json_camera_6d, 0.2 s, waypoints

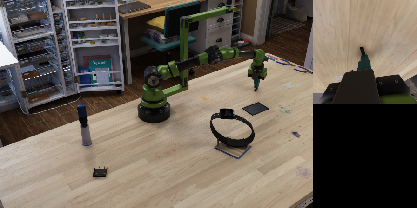R 574 -107 2032, 16 71 69, -85 -26 46, 0. Camera 1757, -3 -86 -52
{"arm": {"position": [0.574, -0.107, 2.032], "rotation": [-0.503, 0.657, -0.562, -0.850, -0.255, 0.461], "gripper": 0.000}}

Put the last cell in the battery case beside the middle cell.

{"arm": {"position": [0.575, -0.105, 2.033], "rotation": [-0.502, 0.657, -0.562, -0.850, -0.255, 0.461], "gripper": 0.000}}
